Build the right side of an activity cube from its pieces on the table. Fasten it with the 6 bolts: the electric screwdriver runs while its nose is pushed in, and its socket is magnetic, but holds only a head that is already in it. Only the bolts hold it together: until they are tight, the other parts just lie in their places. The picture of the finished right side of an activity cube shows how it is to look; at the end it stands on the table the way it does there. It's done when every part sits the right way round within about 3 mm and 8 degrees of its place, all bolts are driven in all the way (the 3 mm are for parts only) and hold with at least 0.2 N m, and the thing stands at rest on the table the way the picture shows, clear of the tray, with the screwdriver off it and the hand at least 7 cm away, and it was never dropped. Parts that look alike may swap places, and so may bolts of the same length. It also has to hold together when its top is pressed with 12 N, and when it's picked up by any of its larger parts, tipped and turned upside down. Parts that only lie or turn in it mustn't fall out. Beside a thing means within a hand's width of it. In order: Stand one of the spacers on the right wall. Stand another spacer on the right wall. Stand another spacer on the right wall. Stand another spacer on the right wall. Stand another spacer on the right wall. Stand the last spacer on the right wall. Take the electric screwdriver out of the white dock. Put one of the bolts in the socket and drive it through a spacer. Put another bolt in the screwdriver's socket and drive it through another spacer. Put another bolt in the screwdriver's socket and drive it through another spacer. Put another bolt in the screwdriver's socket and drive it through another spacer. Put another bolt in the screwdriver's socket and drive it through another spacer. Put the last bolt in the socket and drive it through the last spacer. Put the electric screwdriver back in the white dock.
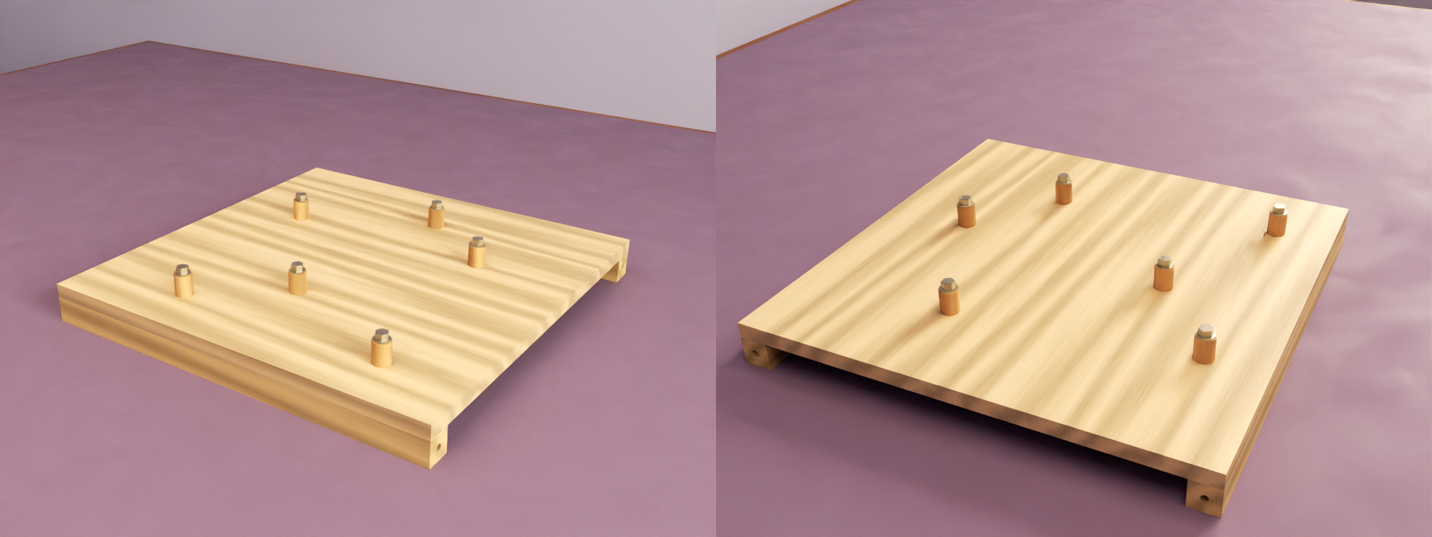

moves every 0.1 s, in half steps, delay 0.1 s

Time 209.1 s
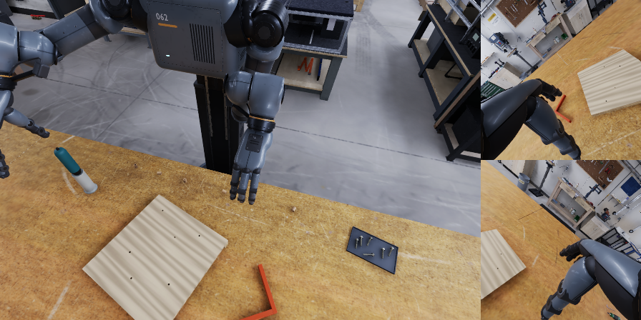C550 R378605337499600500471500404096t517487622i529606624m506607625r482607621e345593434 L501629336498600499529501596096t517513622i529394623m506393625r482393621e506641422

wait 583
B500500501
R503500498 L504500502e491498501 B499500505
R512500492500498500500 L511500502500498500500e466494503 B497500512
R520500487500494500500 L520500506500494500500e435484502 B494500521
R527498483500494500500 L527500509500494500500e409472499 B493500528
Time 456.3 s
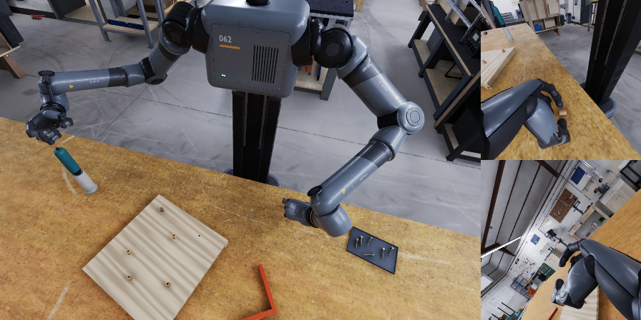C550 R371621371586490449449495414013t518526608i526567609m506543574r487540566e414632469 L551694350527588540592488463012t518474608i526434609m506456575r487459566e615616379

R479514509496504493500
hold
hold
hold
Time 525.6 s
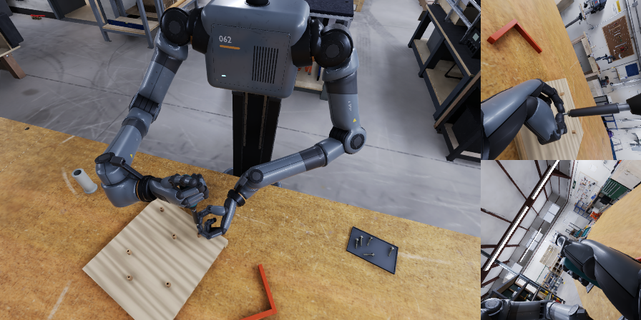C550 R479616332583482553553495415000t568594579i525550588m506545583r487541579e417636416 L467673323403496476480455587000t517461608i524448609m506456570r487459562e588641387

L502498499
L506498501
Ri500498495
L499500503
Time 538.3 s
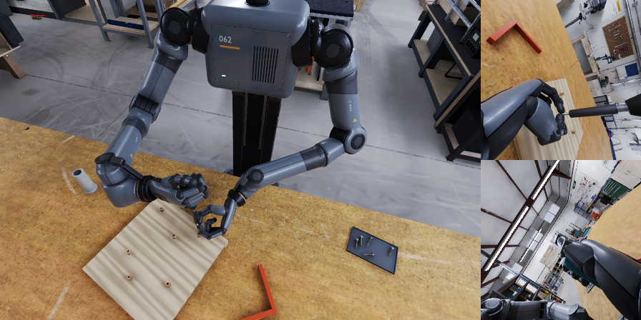C550 R479616332583482553553494415000t568594579i525549588m506545583r487541578e417636416 L467673323403496476480455587000t517463608i524447609m506456570r487459562e588641387

Lt500506500i501493500m500500501r500500501
Lt500504500m500500503r500501503
Lt500501500m500500503r500501504
Lm500500503
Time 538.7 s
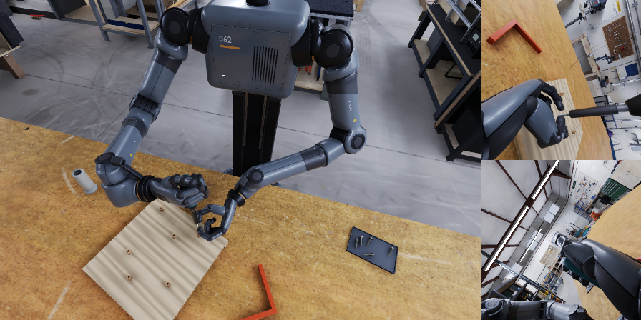C550 R479616332583482553553495415000t568594579i525549588m506545583r487541578e417636416 L467673323403496476480455587003t517468608i525440609m506456573r487460564e588641387

Lt500502500i500497500r500500502
L498502501t500505500i500495500
L501506502
L518504505
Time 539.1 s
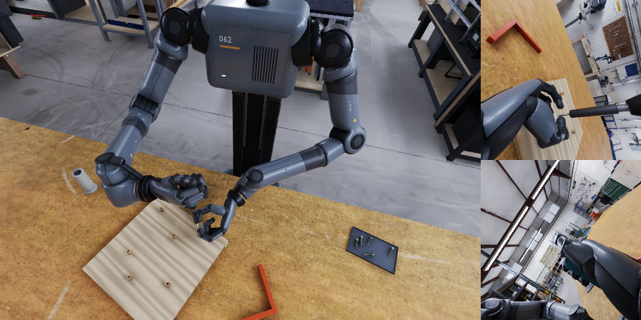C550 R479616332583482553553495415000t568594579i525549588m506545583r487541578e417636416 L467673323403496476480455587009t517471608i526436609m506456574r487460566e588641387

L533500507499502498500i500499500
L541500504500510496500
R501500502 L542500499502518492500
R498508501 L532498494501524487500
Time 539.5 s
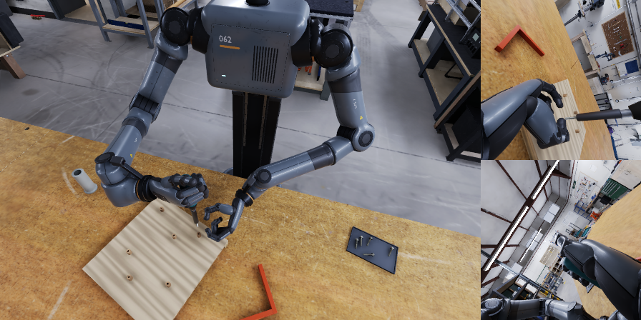C550 R479616333583482553553494415000t568594579i525549588m506545583r487541578e417636416 L474674324402499482485455588010t517472608i526435609m506456574r487460566e597636384

R496518500 L525498491502530484500
R494524499 L522498490501534483500e526406404
R496528500 L525498486500534481500
R499530503 L525498484498532482500e503400417
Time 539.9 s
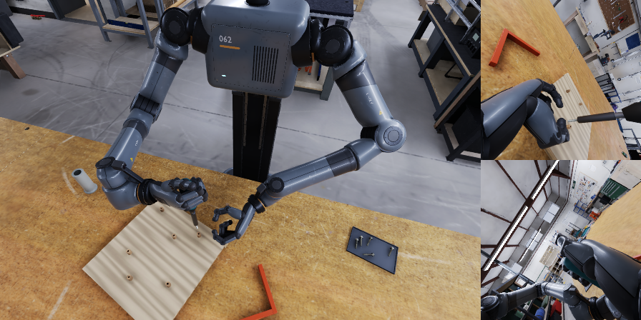C550 R478621332583482553552494415000t568594579i525549588m506545583r487541578e418636417 L479674323401511505500455590010t517472608i526435609m506456574r487460566e602618366

R501532502 L527498483498532482500
R501526502 L527498483495534482500
R498520501 L527496483495534482500
R498514501 L529494482494532483500
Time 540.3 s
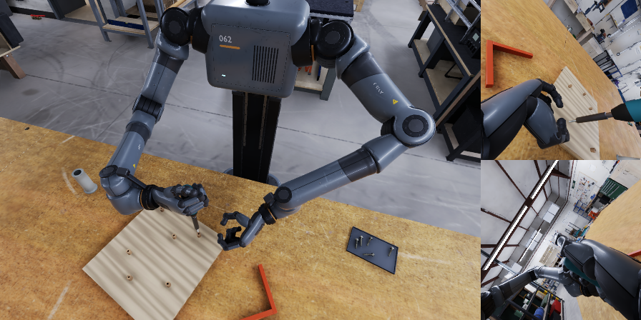C550 R478627333583482553552494415000t568594579i525549588m506545583r487541578e419637417 L485674320407524528515457589010t517472608i526435609m506456574r487460566e601599353

R499508503 L527494480494532483500t500499500i500501500
R501504502 L530494480492534484500e488448477
L531494482492534484500e495466489
L532498484492532484500
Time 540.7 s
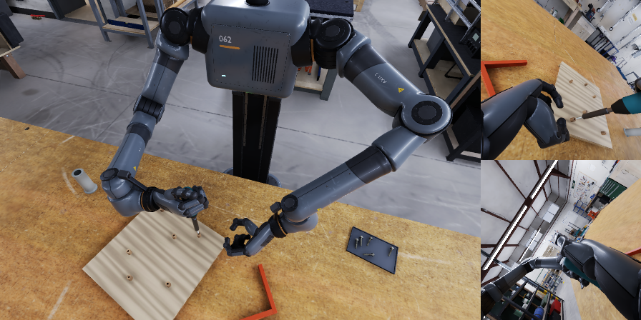C550 R478629333583482553553495415000t568594579i525549588m506545583r487541578e420637417 L492673317420537548532459585009t517471608i526436609m506456574r487460566e598589348

L532498479489532486500t500501500i500501500e499490498
L533500481487532487500t500499500e504502502
L535498480487532487500t500501500e504506502
L536496479487532487500t500499500
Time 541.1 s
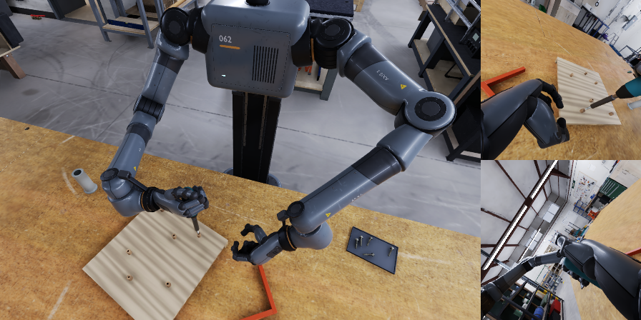C550 R478629333583482553553495415000t568594579i525549588m506545583r487541578e420638417 L500674313438549561548462579008t517471608i525437609m506456574r487460566e599588348

L536496479487532487500t500501500
L536496482486532490500t501498499i500503499
L534496483487530492500t501495498i500505498m500500497r500500497
L532496484487528492500t501494498i500506498
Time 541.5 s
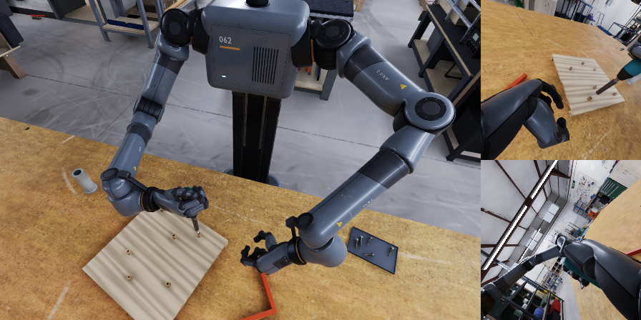C550 R478629333583482553552494415000t568594579i525549588m506545583r487541578e420638417 L509673309457560568563465570005t518470607i525439608m506456574r487460566e597588347

L528496484487526494500t499500501i500498501m500500501r500500501
L525498486488524496500
L524500489490522495500t499503501
L524500489490520495500
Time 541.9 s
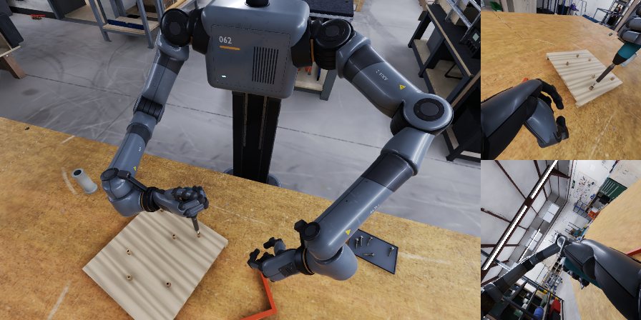C550 R478629333583482553552495415000t568594579i525549588m506545583r487541578e420638417 L515673307473567569573468560006t517469608i525438609m506457574r487460566e596588346

L521500491491516497500
L512500497494510499500
hold
hold
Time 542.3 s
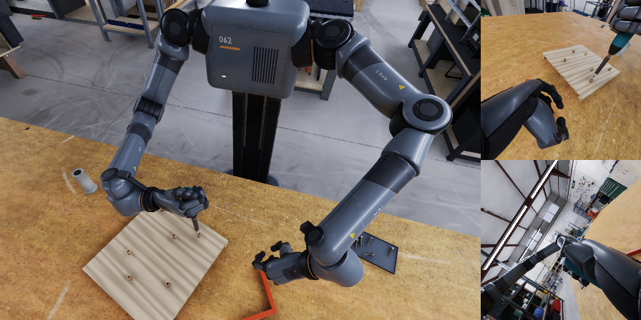C550 R478629333583482553553495415000t568594579i525549588m506545583r487541578e420638417 L518674305479571567577470556006t517470607i525438609m506456575r487460566e595588346

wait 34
R501500502
R501504502
R501506502
R501504502
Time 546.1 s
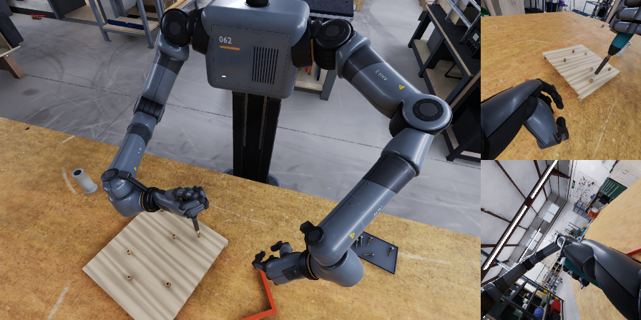C550 R478630333583482553553494415000t568594579i525549588m506545583r487541578e420638417 L518674305479571567577470556006t517470607i525438609m506456575r487460566e595588346

R501502502
R501502502
hold
hold
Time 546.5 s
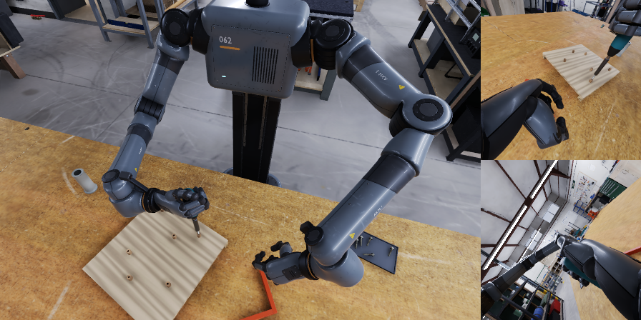C550 R478631333583482553553495415000t568594579i525549588m506545583r487541578e420638417 L518674305479571567577470556006t517470607i525438609m506456575r487460566e595588346

hold
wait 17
R500500500
R500504500
R500508500
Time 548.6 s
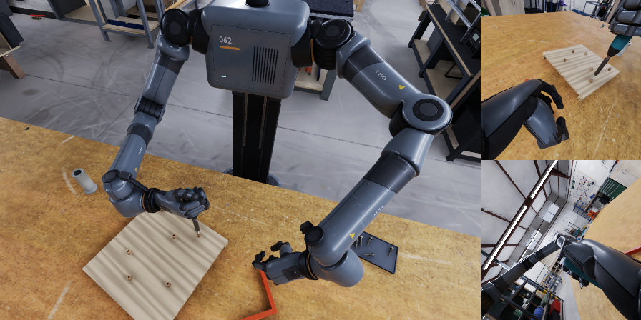C550 R478631333583482553552494415000t568594579i525549588m506545583r487541578e420638417 L518674305479571567577470556006t517470607i525438609m506456575r487460566e595588346

R500508500
R500506500r500500495
R502506499
R502508499
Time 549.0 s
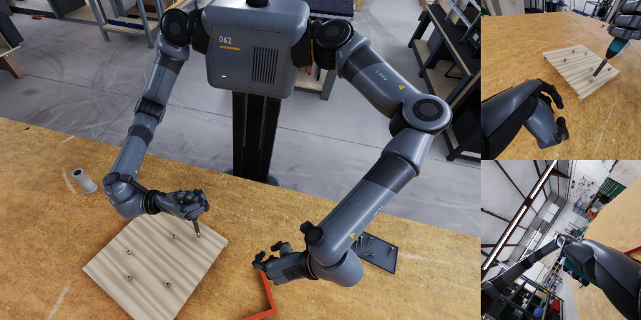C550 R478633332583482553552495415000t568594579i525549588m506544583r487541578e421638416 L518674305479571567577470556006t517470607i525438609m506456575r487460566e595588346

R501506502
R501506502
R501506502
R499506503
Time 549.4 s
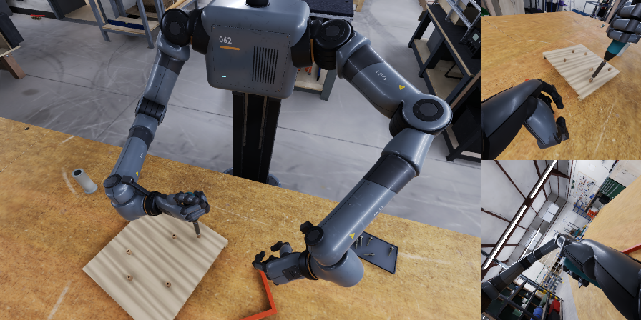C550 R478635332583482553552495415000t568594579i525549587m506544583r487541578e421639416 L518674305479571567577470556006t517470607i525438609m506456575r487460566e595588346

R499504503
R498504501
R498504501
R501506502
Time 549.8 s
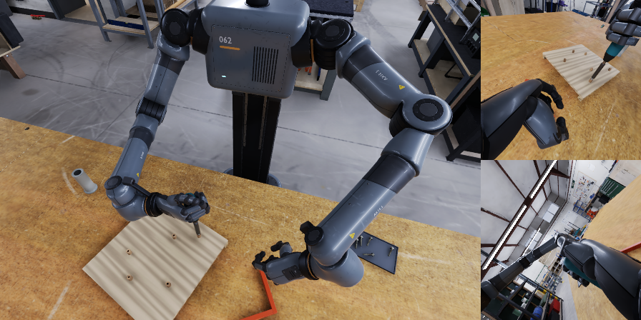C550 R478636333583482553553495415000t568594579i525549587m506544583r487541578e422639416 L518674305479571567577470556006t517470607i525438609m506456575r487460566e595588346

hold
R500498500
hold
hold
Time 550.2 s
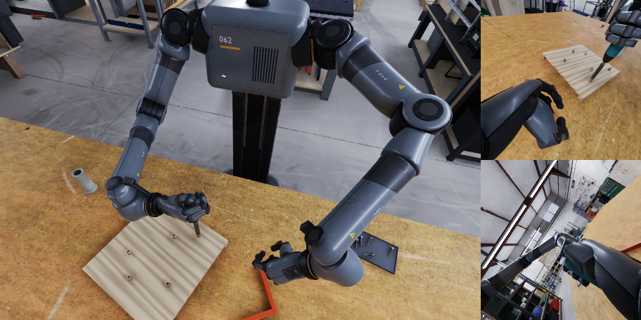C550 R478636333583483553553495415000t569594579i525549587m506544583r487541578e422639416 L518674305479571567577470556006t517470607i525438609m506456575r487460566e595588346

Ri500498495
Rr500500495
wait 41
R501500502
R501504502
R501508502
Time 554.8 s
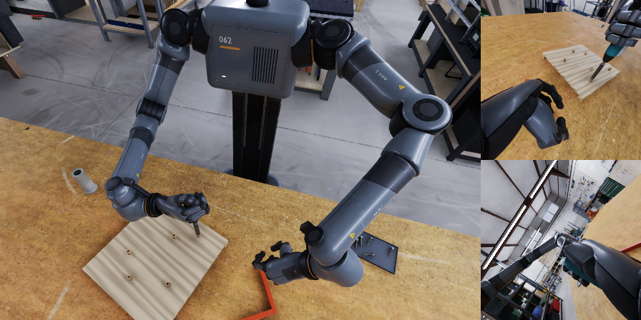C550 R478636333583482553552494415000t569594579i525549587m506544583r487540578e422639416 L518674305479571567577470556006t517470607i525438609m506456575r487460566e595588346

R500510500r500500495
hold
R499508498
hold
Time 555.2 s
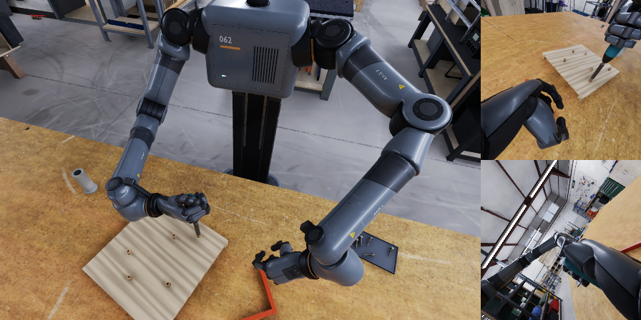C550 R478637333583483553553494415000t569594579i525549587m506544583r487540578e422639416 L518674305479571567577470556006t517470607i525438609m506456575r487460566e595588346

hold
R499508498
R500508500
R498508501
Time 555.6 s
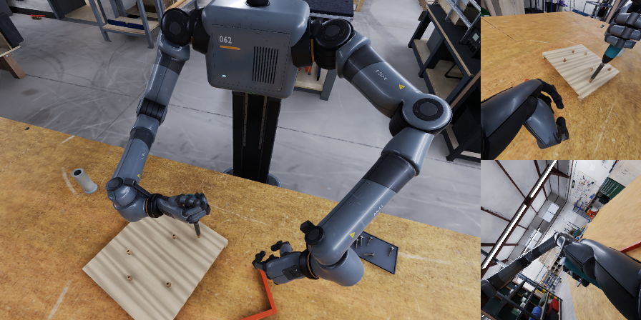C550 R479637333583483553553494415000t569594579i525549587m506544583r487540578e422639416 L518674306479571567577470556006t517470607i525438609m506456575r487460566e595588346

hold
R496508500
R497508499
hold
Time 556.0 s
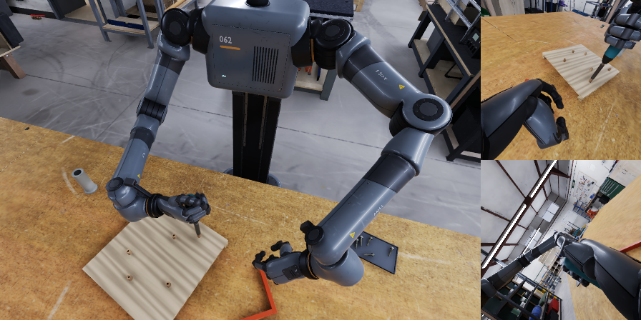C550 R478638333583483553553494415000t569594579i525549587m506544583r487540578e422639416 L518674305479571567577470556006t517470607i525438609m506456575r487460566e595588346

R499508498
hold
hold
hold
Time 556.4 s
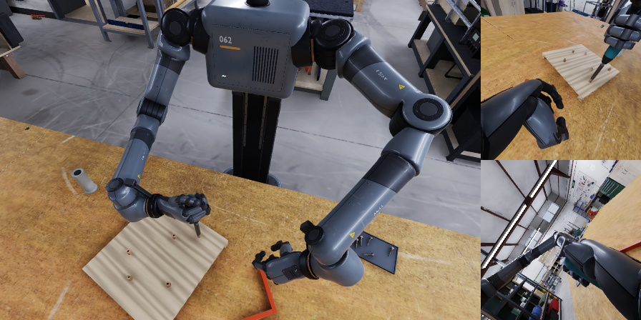C550 R479638333583483553553494415000t569594579i525549587m506544583r487540578e422639416 L518674305479571567577470556006t517470607i525438609m506456575r487460566e595588346

Re540520503
L512502500t500499500
R500508500 L536504500
R499510498 L562504500i500501500
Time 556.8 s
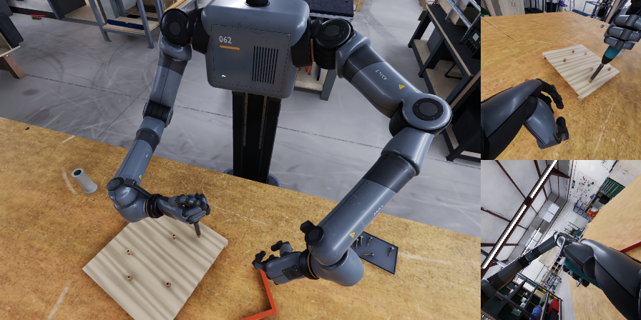C550 R478638333583483553552494415000t569594579i525549587m506544583r487540578e427641416 L520674306479571567577470556006t517470607i525438609m506456575r487460566e597588347

L580506498
L593508500497504499500t501499499i500502499
L598512504494512499500t501496499i500503498m500500498r500500498e530494521
R497508499 L596514505492522498500t501494498i500505497m500500497r500500497
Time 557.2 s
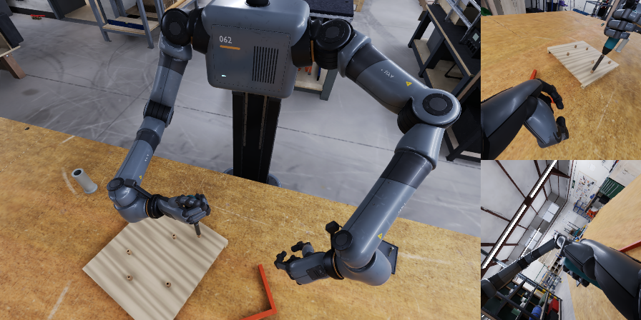C550 R478638333583483553552494415000t569594579i525549587m506544583r487540578e427641416 L538675306481572566578471555004t517469607i525439608m506456575r487460566e605587352

R497510499 L590514503486528497500t501494498i500505498m500500497r500500497
L579510501483532496500t500497499m500500497r500500497
L571510499483534499500t499504502i500497503m500500503r500500503
L563510497484534501500e504498502
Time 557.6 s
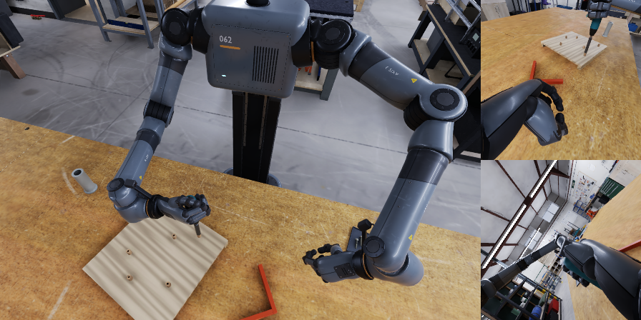C550 R478639333583483553552494415000t569594579i525549587m506544583r487540578e427641416 L558678306495579561588475540000t518463605i525444606m506456571r487460563e608588355

R497510499 L556510497484532501500
L551508498484532501500t500501501
L549508499482532502500
L547508498483534504500
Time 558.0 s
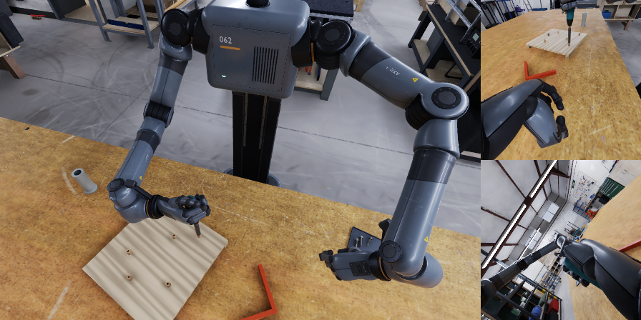C550 R478639333583483553553494415000t569594579i525549587m506544583r487540578e427641416 L571681306508587549596480520002t517467608i525440609m506456575r487460567e610587356

R499510498 L543510496483534504500
R499510498i500499494m500500494r500500495 L538512497484532505500
Ri500498494 L538512499485532507500
L536510500485532507500
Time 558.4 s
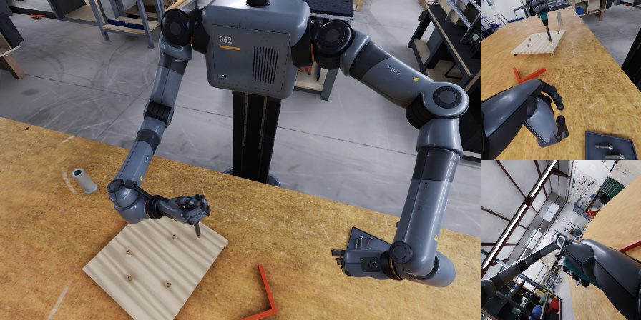C550 R478639333583483553553494415000t569594579i525548587m506544583r487540578e427641416 L580683305515593535599485498002t517467608i525440609m506456575r487460567e611588358

L534508502487532509500
R497510499 L533510500488532510500e501500502
L532510498488534510500
L531512497488534510500
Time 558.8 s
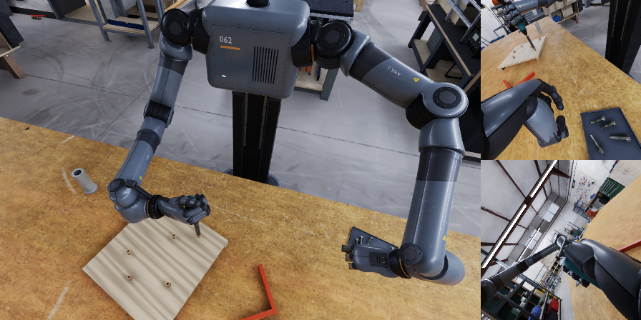C550 R479639333583483553553494415000t569594579i525548587m506544583r487539578e427642416 L588685305515597521596491475002t517467608i525440609m506456575r487460567e612589358

L532514498489532512500
L531514499490532514500
L530516502490532514500
L527514501490532514500
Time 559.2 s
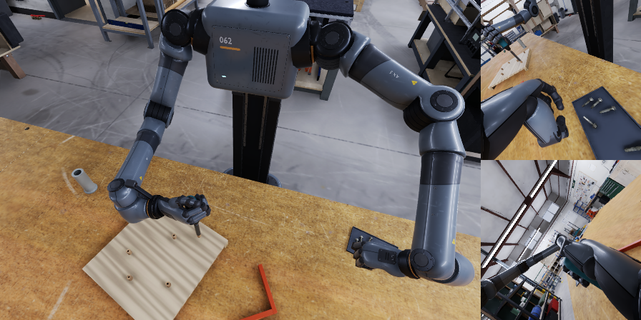C550 R479639333583483553552494415000t569594579i525548587m506544583r487539578e427642416 L595688305509599509588497452002t517467608i525440609m506456575r487460567e611592359

L524514501492530513500
L519516500495524510500
L515516497497516507500
L509514499499508503500
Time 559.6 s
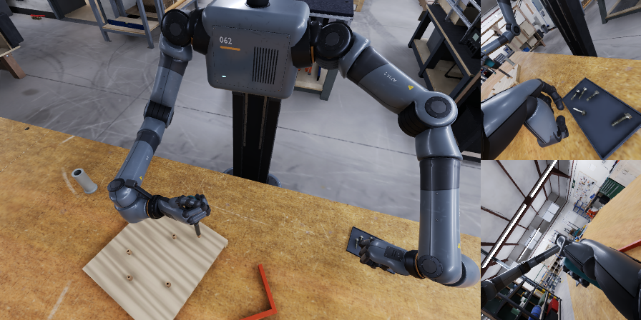C550 R479639333583483553552494415000t569594579i525548587m506544583r487539578e427642416 L600691305501600503576501436002t517467608i525440609m506456575r487460567e609596358

hold
L500502500
L500500500500500500500
hold
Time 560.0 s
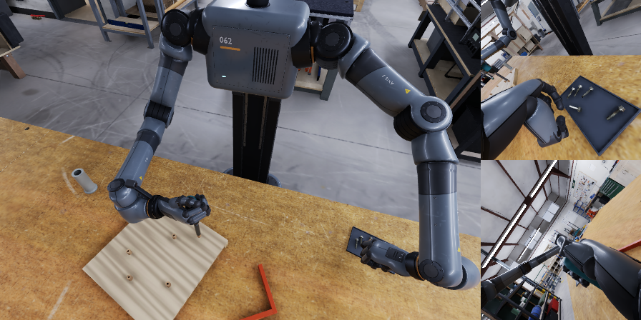C550 R478639333583483553552494415000t569594579i525548587m506544583r487539578e427642416 L601693305500600503575502434002t517467608i525440609m506456575r487460567e608597357

hold
hold
R497506499
R499500498
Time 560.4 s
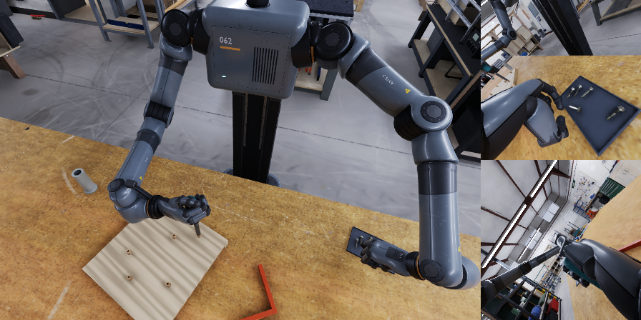C550 R478639333583483553553494415000t569594579i525548587m506544583r487539578e427642416 L601693305500600502575502434002t517467608i525440609m506456575r487460567e608597357

R499494498
R497488499
R496482500
R498474501m500500494r500500495
